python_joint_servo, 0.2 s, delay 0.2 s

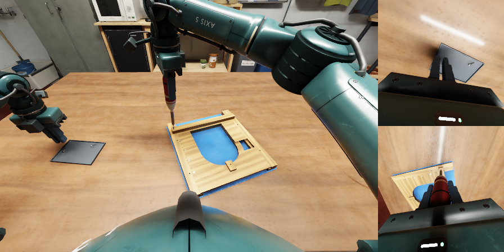R joints 103 -2 -82 60 -82 102 -46, 498 58 198, 0 1 -100, 94 34 0, 34. L joints 50 71 -42 93 -102 100 -158, 437 458 47, 0 0 -100, 12 -99 0, 8. Torso joints 254. Base. Head 0 44. Camera 112 0 426, 72 0 -69, 0 -100 0
right.servo_j([1.793, -0.039, -1.438, 1.047, -1.435, 1.785, -0.802])
right.gripper.move(0.034)
left.servo_j([0.874, 1.240, -0.734, 1.615, -1.775, 1.742, -2.756])
left.gripper.move(0.008)
torso.move(0.254)
base.move(0.000, 0.000, 0.000)
head.move(0.001, 0.767)

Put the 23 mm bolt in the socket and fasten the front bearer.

right.servo_j([1.784, -0.036, -1.442, 1.053, -1.440, 1.778, -0.800])
right.gripper.move(0.000)
left.servo_j([0.873, 1.241, -0.733, 1.616, -1.775, 1.742, -2.755])
left.gripper.move(0.009)
